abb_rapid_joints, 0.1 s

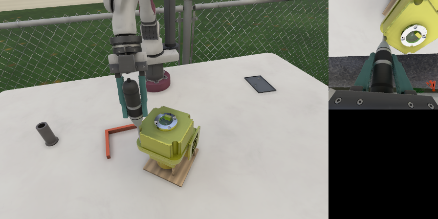R joints 15 26 82 -11 55 -23, 520 -130 264, 41 -5 -91, 16 99 2, 36. Camera 866 -125 561, -74 15 -65, 22 97 -4
MoveAbsJ [15.4,26.4,82.0,-10.6,55.2,-23.3], vmax, fine, tool0;
g_MoveTo 35.7;

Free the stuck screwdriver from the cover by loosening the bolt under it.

MoveAbsJ [15.3,26.1,81.7,-11.1,55.9,-23.2], vmax, fine, tool0;
g_MoveTo 0.0;
